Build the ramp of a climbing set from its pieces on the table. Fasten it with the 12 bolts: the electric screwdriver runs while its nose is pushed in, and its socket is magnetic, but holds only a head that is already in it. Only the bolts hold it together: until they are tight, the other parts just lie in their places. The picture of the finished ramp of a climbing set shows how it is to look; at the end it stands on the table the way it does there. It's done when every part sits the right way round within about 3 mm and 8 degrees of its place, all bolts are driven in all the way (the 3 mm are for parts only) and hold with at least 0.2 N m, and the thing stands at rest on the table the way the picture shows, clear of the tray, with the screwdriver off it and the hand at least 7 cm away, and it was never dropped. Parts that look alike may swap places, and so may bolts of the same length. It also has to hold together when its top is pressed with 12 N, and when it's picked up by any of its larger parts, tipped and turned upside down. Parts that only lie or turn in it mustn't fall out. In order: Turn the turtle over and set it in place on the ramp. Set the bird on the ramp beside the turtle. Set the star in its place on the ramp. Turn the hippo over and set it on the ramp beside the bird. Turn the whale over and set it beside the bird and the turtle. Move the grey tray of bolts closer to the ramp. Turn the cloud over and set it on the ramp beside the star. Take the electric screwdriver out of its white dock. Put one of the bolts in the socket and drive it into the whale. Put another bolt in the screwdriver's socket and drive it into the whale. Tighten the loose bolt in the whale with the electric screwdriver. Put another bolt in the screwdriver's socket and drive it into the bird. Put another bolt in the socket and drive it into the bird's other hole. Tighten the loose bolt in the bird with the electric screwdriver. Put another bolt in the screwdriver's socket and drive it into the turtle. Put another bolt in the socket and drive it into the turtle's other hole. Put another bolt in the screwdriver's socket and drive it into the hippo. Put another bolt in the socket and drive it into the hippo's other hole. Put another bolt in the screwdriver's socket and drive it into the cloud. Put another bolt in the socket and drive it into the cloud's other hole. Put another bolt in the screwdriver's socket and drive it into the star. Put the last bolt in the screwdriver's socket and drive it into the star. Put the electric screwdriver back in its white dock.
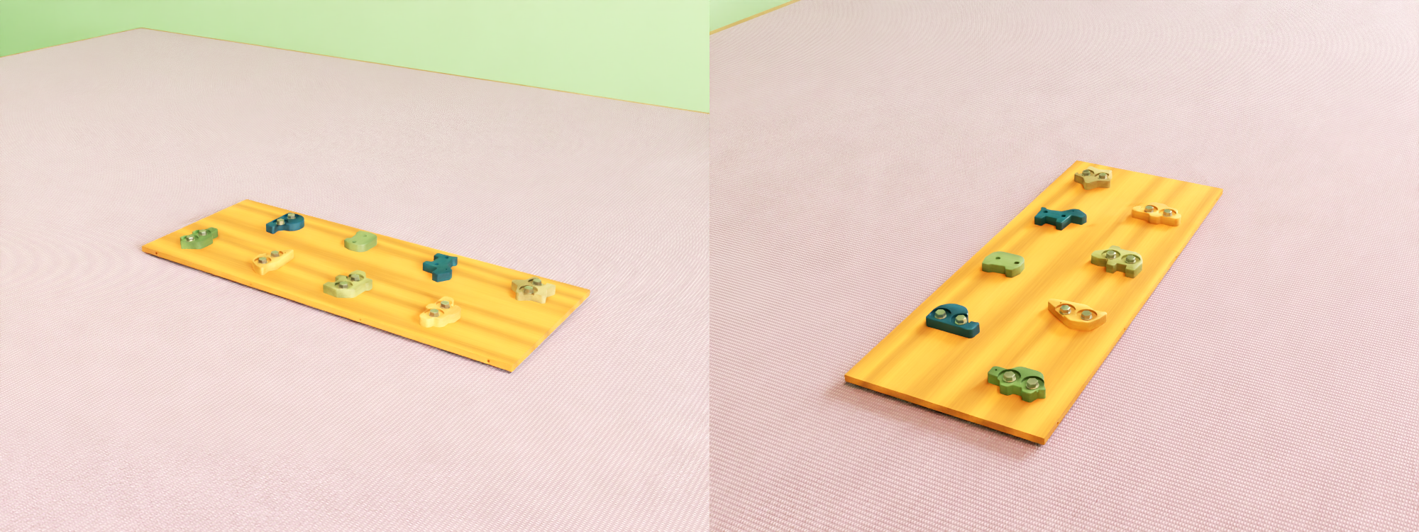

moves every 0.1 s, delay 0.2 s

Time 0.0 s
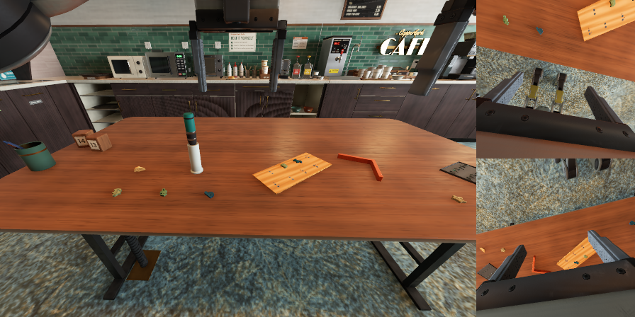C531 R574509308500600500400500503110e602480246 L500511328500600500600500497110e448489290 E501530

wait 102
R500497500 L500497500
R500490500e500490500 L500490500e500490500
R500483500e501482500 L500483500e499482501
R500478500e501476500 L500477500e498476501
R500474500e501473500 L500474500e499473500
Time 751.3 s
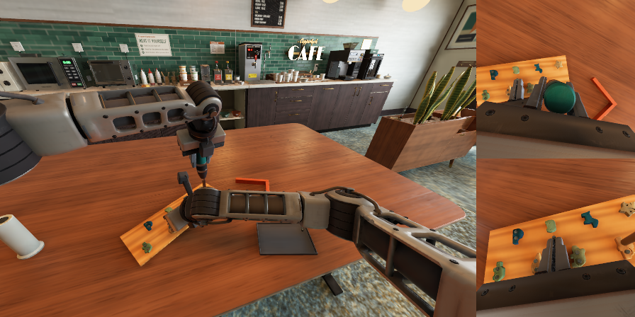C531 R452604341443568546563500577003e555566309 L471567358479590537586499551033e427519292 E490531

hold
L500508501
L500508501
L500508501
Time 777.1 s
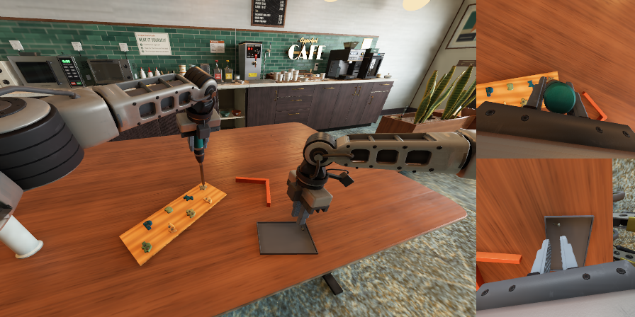C531 R543596329498600500518500402018e605527294 L467562373479591536587500550033e439520293 E490531

R501512499500501500500
R500505500
R500501500
hold
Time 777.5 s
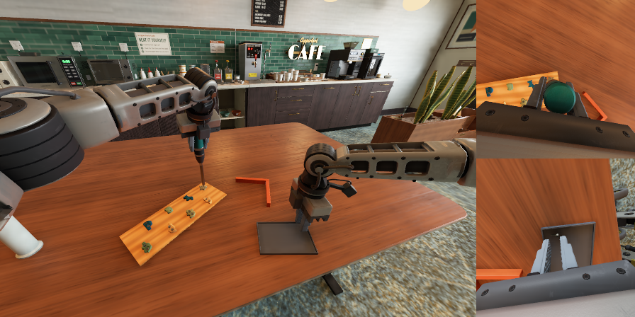C531 R545602328500600500511500401018e606529294 L467562373479591536587500550033e439520293 E490531

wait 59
R501501500500503500500 L500500499
R503502500500508499500 L499501499501500499500
R505504500500511499500 L498502500
R505505500500513500500
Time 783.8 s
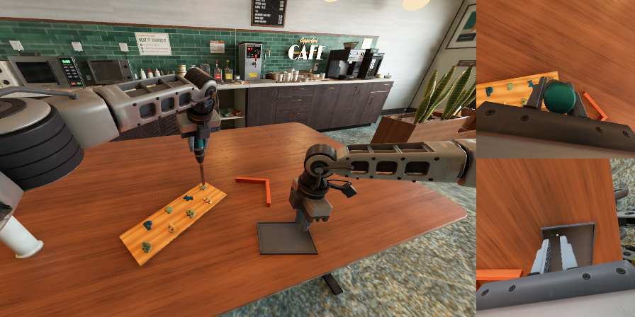C531 R545602328500600500510500400018e606530293 L467562373479591536587500550033e439520293 E490531

R504506500500510500500 L500501500
R502507500500504500500
R500506500
R500503500500500500497
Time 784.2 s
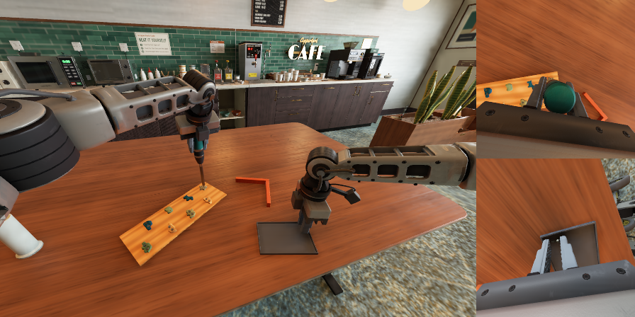C531 R547604328500600500493500400018e607531293 L467563373480591537587499550033e437521293 E490531

R500501500500500500508
R500501500500500500497
hold
hold
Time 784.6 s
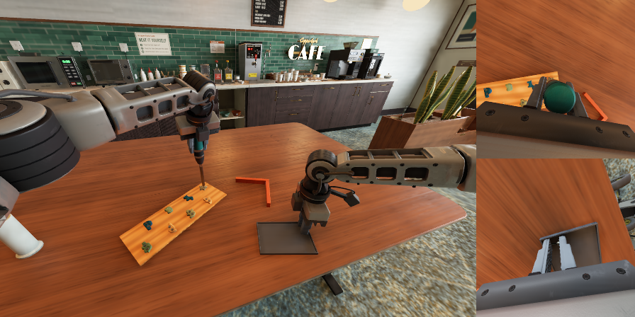C531 R547606328500600500492500400016e607531293 L467564373480591537587499550033e437521293 E490531

hold
R500500500
R496499499
R491499498
R491500498
R495501499500500500505
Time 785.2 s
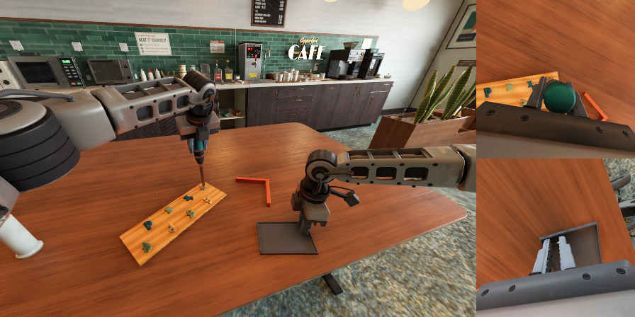C531 R546606328500600500492500400014e606531293 L467564373480591537587499550033e437521293 E490531

R498501500500500500503
R500500500
hold
hold
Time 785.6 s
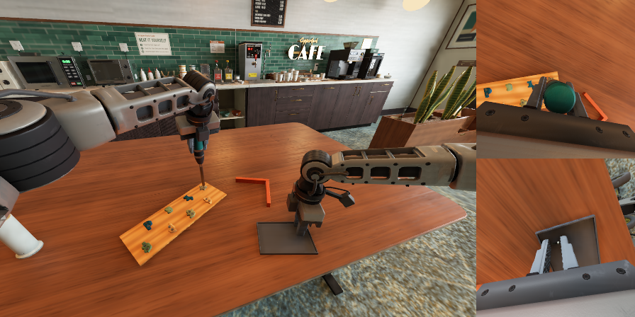C531 R544606328501600500492500400019e605531295 L467564373480591537587499550033e437521293 E490531

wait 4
Re507544493 Le500496500
hold
hold
R501501500501499500500
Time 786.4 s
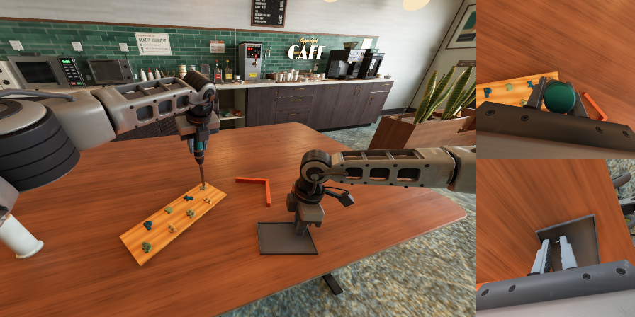C531 R543606328500600500493500400017e605536295 L467564373480591537587499550033e438520293 E490531

R499500500500494500500
R499500500500487500500
R500499500500476500500
R500498500500467500500
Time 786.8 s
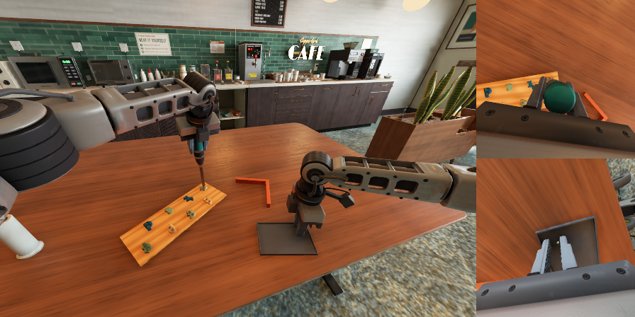C531 R544606328500600500496500400017e606543293 L467564373480591537587499550033e437520293 E490531

R500498500500463500500
R500498500500462500500
R500498500500461500500
R501498500500461500500
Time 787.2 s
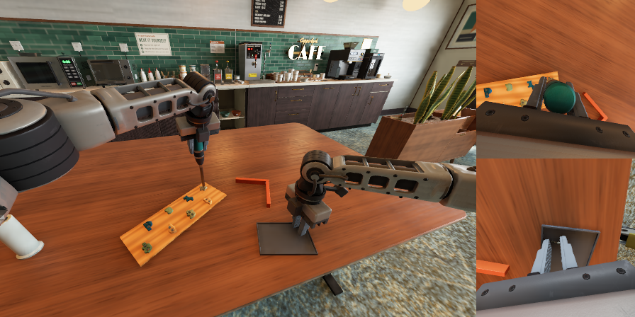C531 R544606328500600500541500409017e606543293 L467564373480591537587499550033e437520293 E490531

R500498500500461500500e501495500
R500498500500461500500
R499498500500461500500
R500498500500461500500
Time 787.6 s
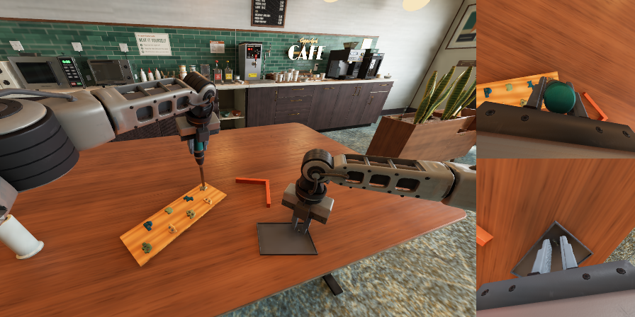C531 R544605328500600500585500448017e606541293 L467564373480591537587499550033e437520293 E490531

R500498500500460500500
R500498500500461500500
R500498500500461500500
R501498500500461500500e501495500
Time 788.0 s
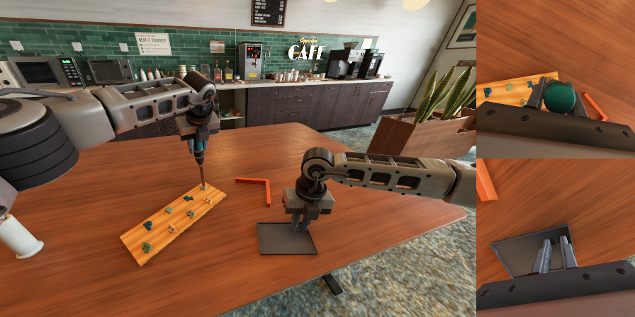C531 R544604328500600500600500506017e606541293 L467564373480591537587499550033e437520293 E490531

R501499500500461500500 Le500499500
R500499500500461500500
R499499500500461500500
R500500500499461500497
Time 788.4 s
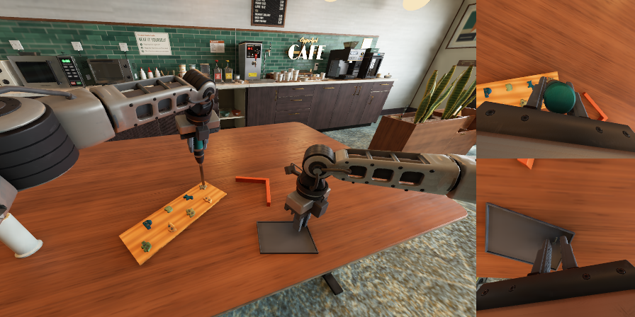C531 R544603328500600500579500561017e607538293 L467563373480591537587499550033e438520293 E490531

R501499501499461500496
R501499501500461500500
R500499502500461500497
R500499502500460500500
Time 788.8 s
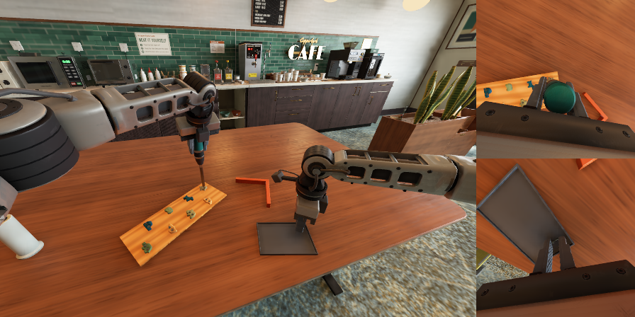C531 R544603328500600500531500595013e606539293 L467564373480591537587499550033e437520293 E490531

R500500502500460501500
R500500502500461501500
R500500502500461500500
R500500501500461500500
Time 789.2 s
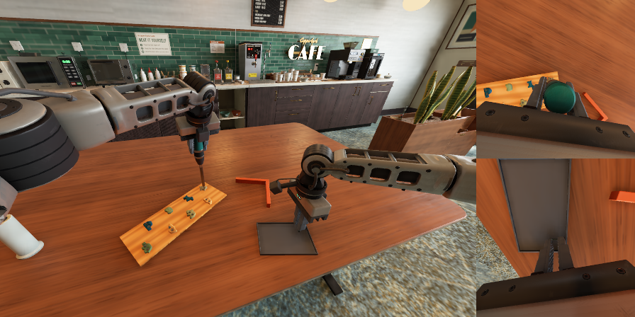C531 R544603329500600500471500596010e606539293 L467564373480591537587499550033e437520293 E490531

R500500501500461500503
R501500502500461500500e499496501
R500500502500462500497
R500499502501464500500
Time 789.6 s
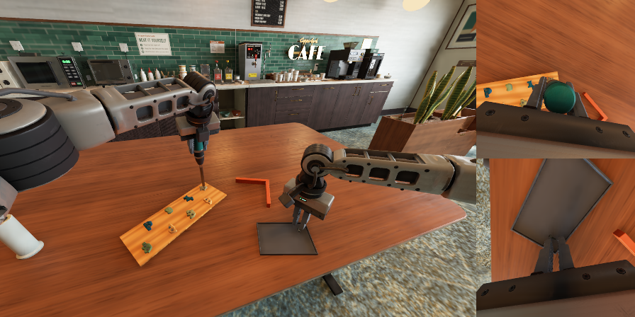C531 R544603330500600499422500562013e606539294 L467564373480591537587499550033e437520293 E490531

R500500501500472500500
R500499501500483500500
R500499500500492500500
hold
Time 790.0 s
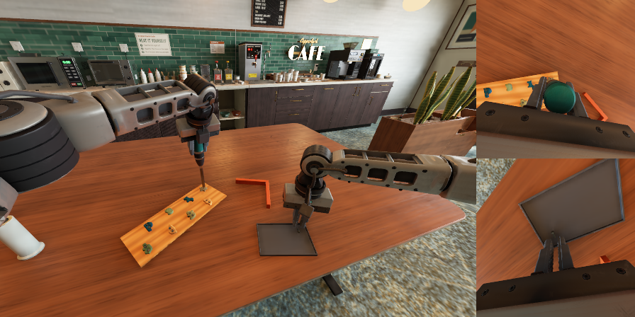C531 R544604331500600500401500515010e606539294 L467565373480591537587499550033e437521293 E490531

R500500500500500500503
hold
R500500500500500500497
hold
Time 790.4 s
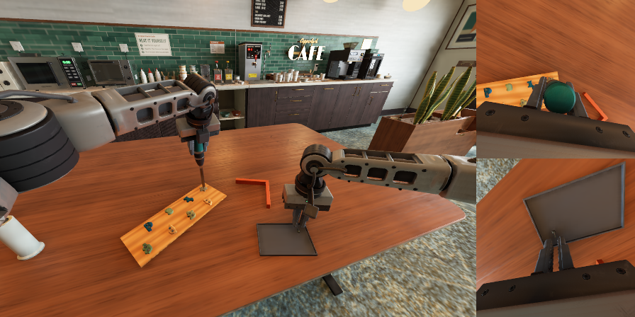C531 R544604331500600500400500508013e606539294 L467565373480591537587499550033e437521293 E490531

hold
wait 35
R500501499
R500505498
R500508497501501500500
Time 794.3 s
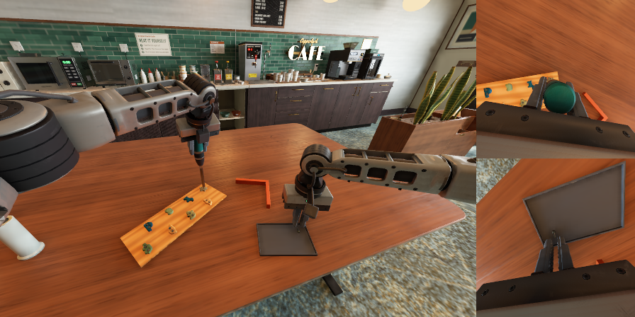C531 R544604331500600500400500508010e606539294 L467565373480591537587499550033e437521293 E490531

R500508498
R500507499
R500505500
hold
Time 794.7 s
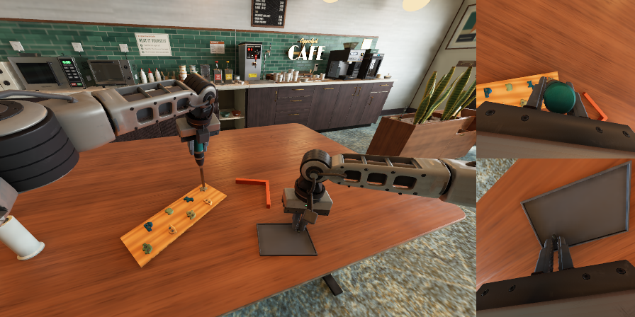C531 R544606330500600501400500509010e606540294 L467565373480591537587499550033e437521293 E490531

hold
R500501500500500500497
hold
R500501500500500500497
hold
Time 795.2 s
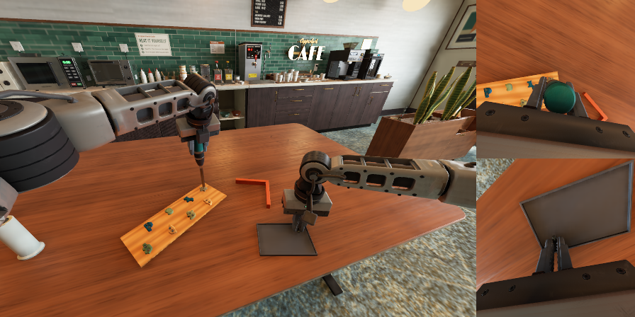C531 R544607330500600501400500509004e606541294 L467565373480591537587499550033e437521293 E490531

hold
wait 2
R500501500500500500508
hold
hold
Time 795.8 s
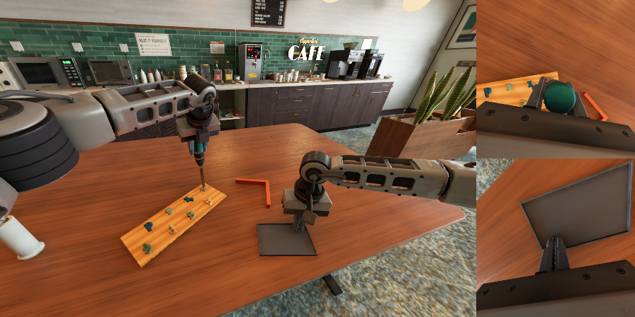C531 R544607330500600501400500509002e606541294 L467565373480591537587499550033e437521293 E490531

hold
R500501500500500500508
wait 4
Re501520497
hold
hold
hold
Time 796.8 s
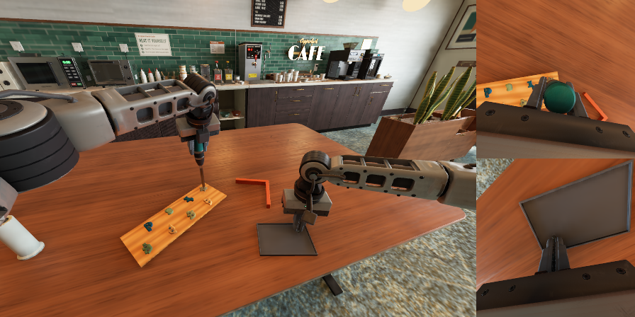C531 R544607330500600501400500509003e606544294 L467565373480591537587499550033e437521293 E490531

hold
hold
hold
R500497500
R500491500
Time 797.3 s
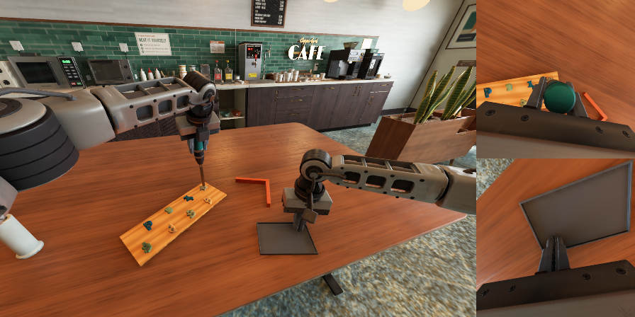C531 R544606330500600501400500509003e606544293 L467564373480591537587499550033e438520293 E490531

R493485502501507502500
R482482504503518504500
R469485505503527507500
R457492507503531509500
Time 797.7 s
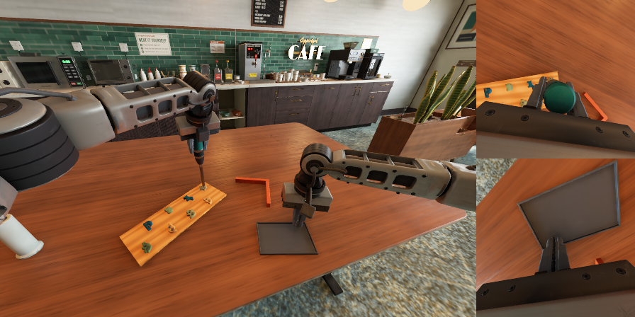C531 R542602331498600502402498517003e606544294 L467564373480591537587499550033e437520293 E490531

R451498508503533510500
R450499509503533510500
R450499509501532511500
R449498510501532512500
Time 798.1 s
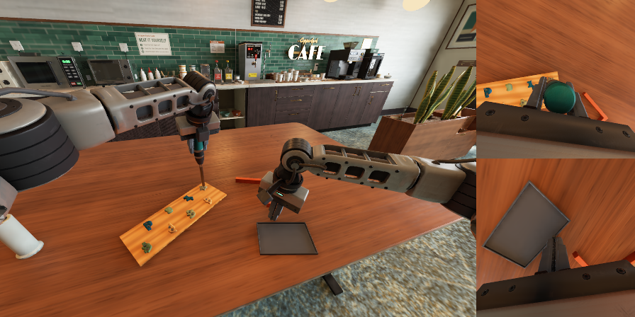C531 R523598334488599510422484560003e598545300 L467564373480591537587499550033e438520293 E490531

R450498511500532513500
R451499510499531513500
R451500509498531514500
R451500509497531515500
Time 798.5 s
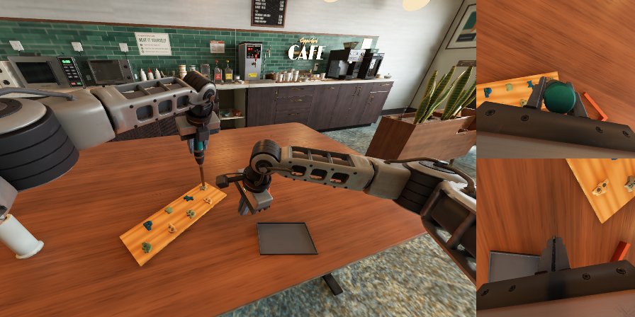C531 R500598338477596518463474589003e584549307 L467564373480591537587499550033e438520293 E490531

R451500510496531515500
R450499511496530516500
R450499510495529517500
R451498509495529517500
